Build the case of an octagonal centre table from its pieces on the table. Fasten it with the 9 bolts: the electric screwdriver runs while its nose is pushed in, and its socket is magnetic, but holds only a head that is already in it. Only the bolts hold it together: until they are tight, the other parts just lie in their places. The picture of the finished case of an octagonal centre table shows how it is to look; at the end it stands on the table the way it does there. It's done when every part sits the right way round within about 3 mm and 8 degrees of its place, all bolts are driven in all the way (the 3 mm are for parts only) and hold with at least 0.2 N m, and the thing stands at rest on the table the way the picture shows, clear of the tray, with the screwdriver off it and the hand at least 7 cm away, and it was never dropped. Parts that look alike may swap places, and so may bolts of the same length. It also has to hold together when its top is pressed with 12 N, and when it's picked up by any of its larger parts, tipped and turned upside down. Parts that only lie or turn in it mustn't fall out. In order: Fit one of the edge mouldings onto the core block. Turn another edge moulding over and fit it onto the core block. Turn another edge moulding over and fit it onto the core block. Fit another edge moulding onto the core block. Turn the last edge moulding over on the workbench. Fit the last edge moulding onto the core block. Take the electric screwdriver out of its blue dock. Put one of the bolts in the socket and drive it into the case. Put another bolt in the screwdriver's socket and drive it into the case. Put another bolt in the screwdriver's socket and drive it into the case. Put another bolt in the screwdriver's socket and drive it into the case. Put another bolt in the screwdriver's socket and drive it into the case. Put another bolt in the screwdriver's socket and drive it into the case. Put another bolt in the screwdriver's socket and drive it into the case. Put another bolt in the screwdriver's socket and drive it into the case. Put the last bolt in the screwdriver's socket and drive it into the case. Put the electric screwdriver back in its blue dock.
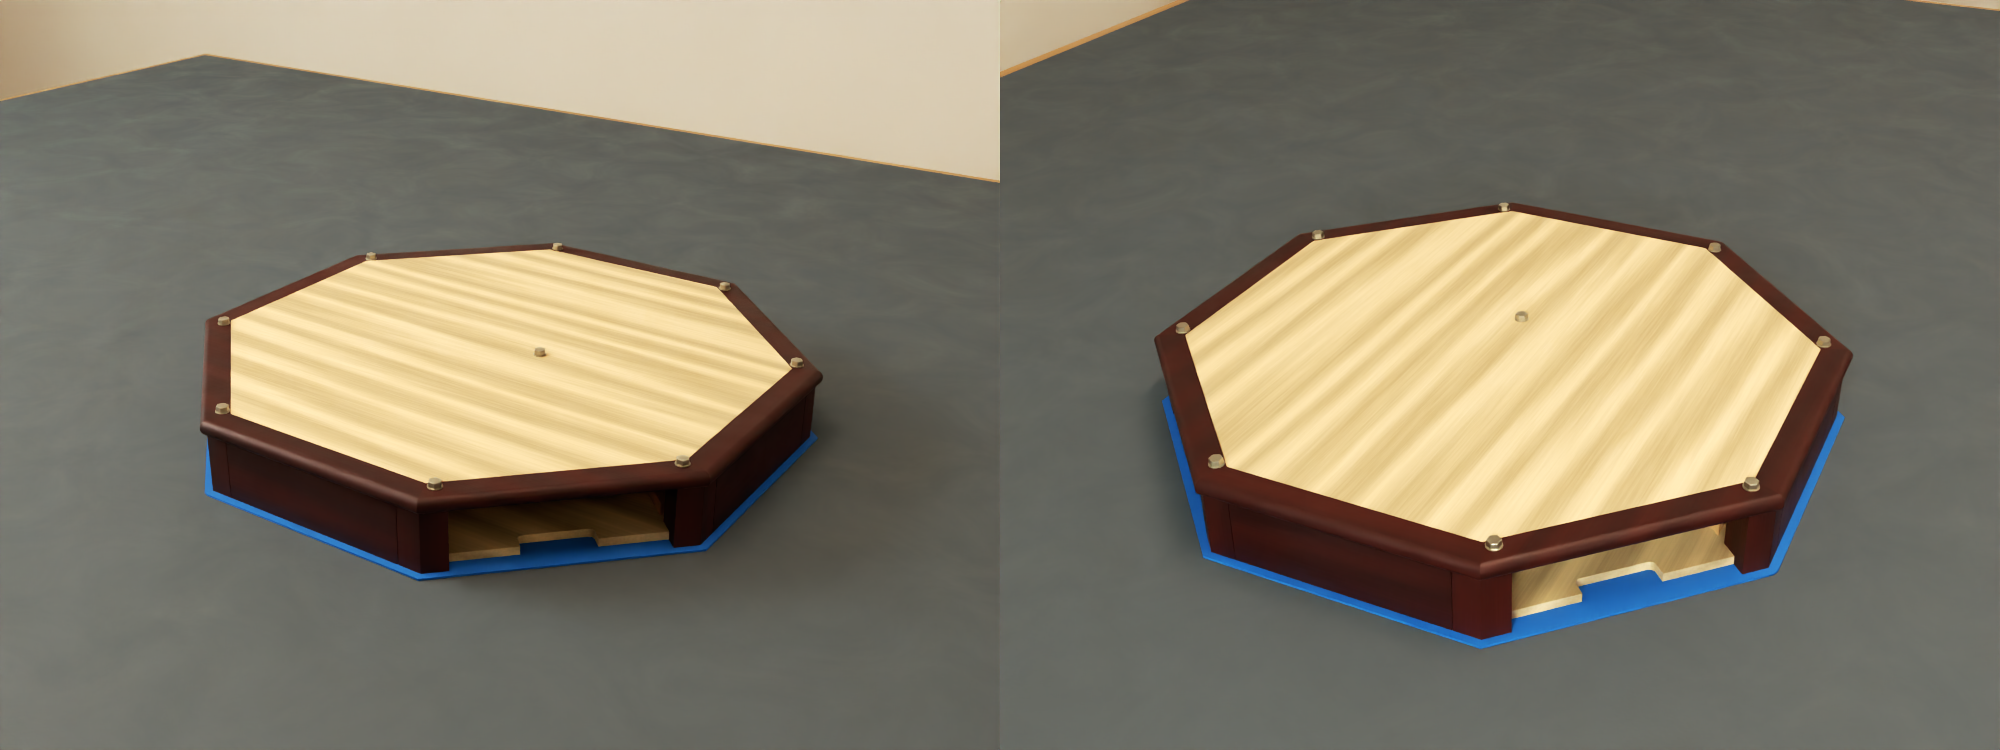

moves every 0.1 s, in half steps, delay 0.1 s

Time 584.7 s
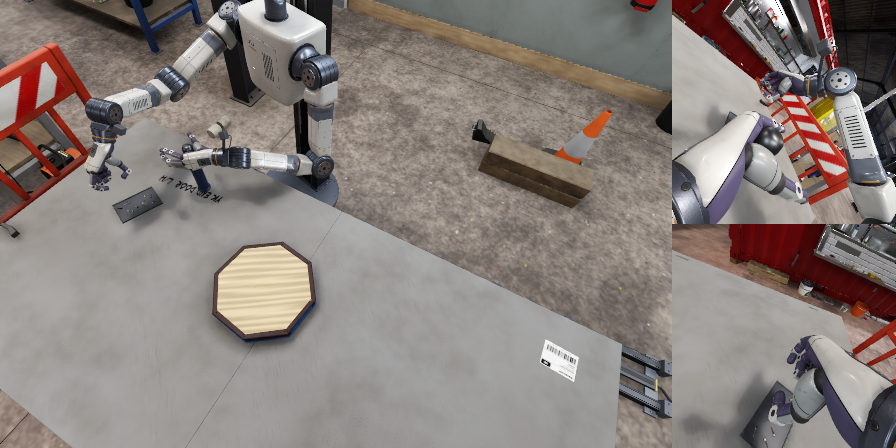C557 R333721421524596483439501420029t516517607i516578607m506544574r490541566l479539559e356704525 L370716463422501563563500578086t517506625i521410628m504401626r487396622l472397603e493754481

Lt511449481i499520443m499539448r503551441l507563464
Lt506471483m500510467r502521451l506537447
Lt503487489i501497487m501500484r501502477l500508459
Lt502489490i501496488m500499485r500499485l498497477
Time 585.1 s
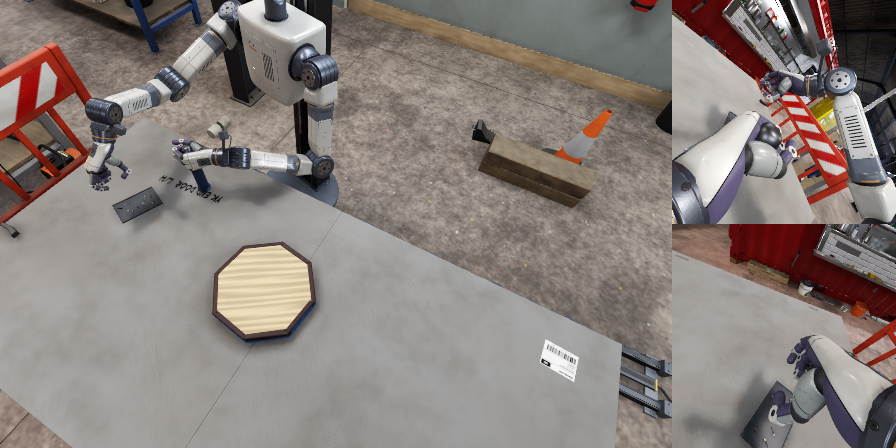C557 R333721421524596483439501420029t516517607i516578607m506544574r490541566l479539559e356704525 L369716463422500563563500578000t533445611i520462576m505461578r490465576l479464575e492754481

Lt500489490i501495487m500498484r500497485l499495477
Lt499489490i501494486m501497484r500497483l499493476
Lt499489492i500494485m501496483r500496482l499492476
Lt501489492i501493485m501495482r500494481l499492475
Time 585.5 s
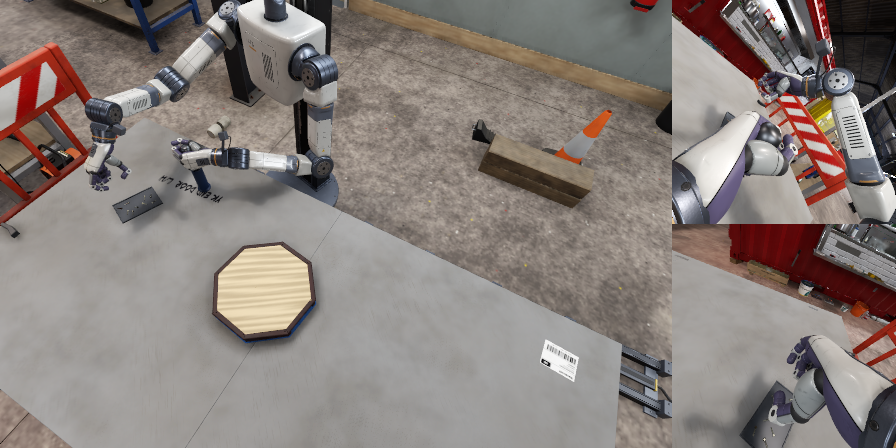C557 R333721421524596483439501420029t516517607i516578607m506544574r490541566l479539559e356704525 L369716464423499563563502577000t533441604i520463575m505463576r490466574l479466572e492754481

Lt501488492i501492484m500494482r500493480l500493476
Lm500492482
L508494496t501487492i501492483m500492480r499493479l500493475
L505484496m500492481e494498491
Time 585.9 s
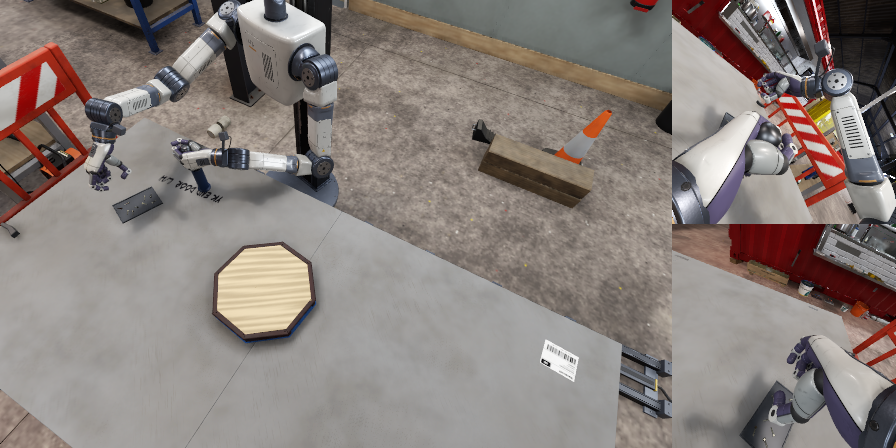C557 R333721421524596483439501420029t516517607i516578607m506544574r490541566l479539559e356704525 L369716464423498563563502577000t533440603i520463575m505463575r491467573l479467572e493754481

L504468498t501486492m501493480e493494481
L506456502m501492481r500493478l500492474
L505442503t501485491i500492483m501492480l499491474e475494484
L503426502t501485492i500492482r500493477l499491475
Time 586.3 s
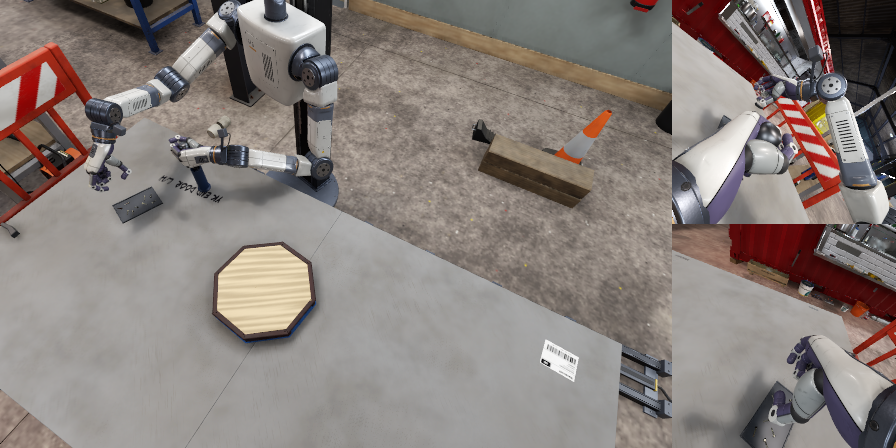C557 R333721421524596483439501420029t516517607i516578607m506544574r490541566l479539559e356704525 L369711463423498563563503577000t534440604i520464574m506463575r490468572l479468571e492753478

L503414499m500492479l499491473e464482457
L504408501i501492482l499490475
L506410499m500492479r500492477l499490474
L506412499i501492481m500492478l499490475e446478462
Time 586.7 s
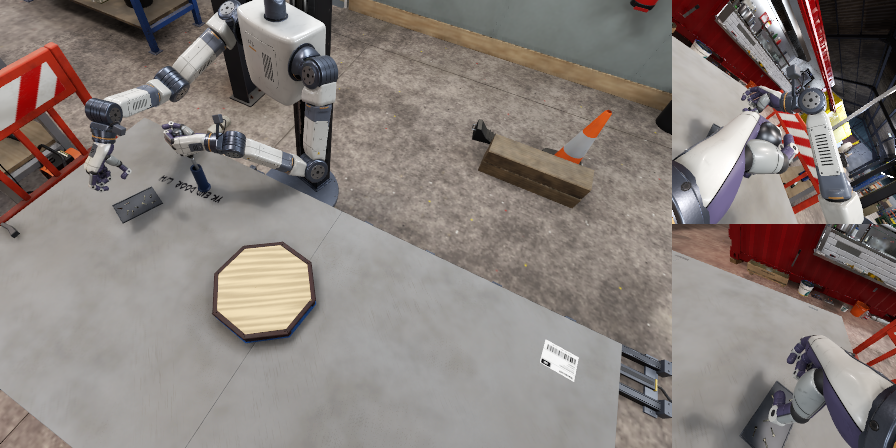C557 R333721421524596483439501420029t516517607i516578607m506544574r490541566l479539559e356704525 L368696463423498564564503577000t535440606i519464574m505464574r491469571l479469570e486750471

L506420502t500484489l499490474
L506434502t500487491i501493481r500491476e461472460
L502456501t499487490m501491478e479476467
L500478500499500494500i501492481m501491478
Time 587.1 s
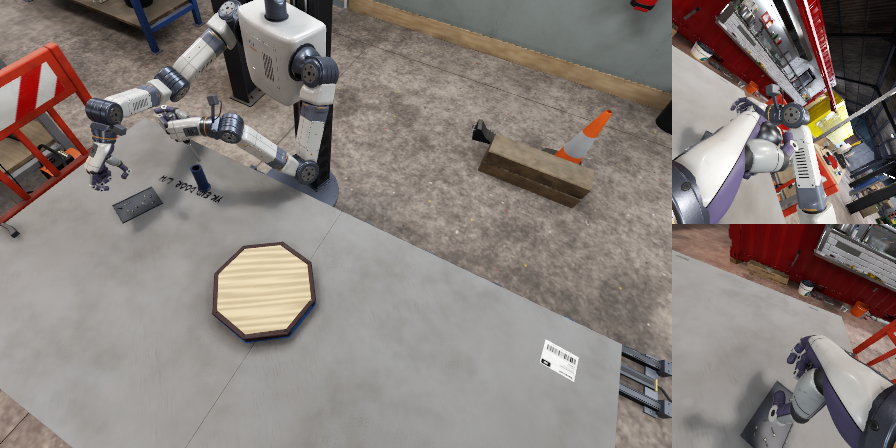C557 R334721421524596483439501420029t516517607i516578607m506544574r490541566l479539559e356704525 L369681463422499563563501578000t536437603i520465573m505466573r491470570l479471569e477746465

Ll498488475
Lt498488492m500491478
Lr499490477
Lt497489493i500492481
